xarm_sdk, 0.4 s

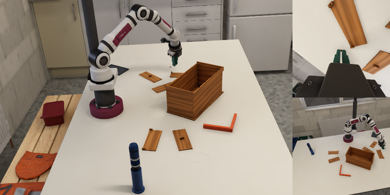R 356 413 58, -2 45 -89, -69 -65 -31, 6. Camera 363 -1603 975, -8 87 -49, 100 5 -8
arm.set_servo_cartesian([355.8, 413.1, 57.9, -160.6, 18.7, -40.2])
arm.set_gripper_position(64)

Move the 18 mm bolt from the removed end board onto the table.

arm.set_servo_cartesian([294.4, 433.3, 49.4, -168.0, 44.3, -50.0])
arm.set_gripper_position(0)
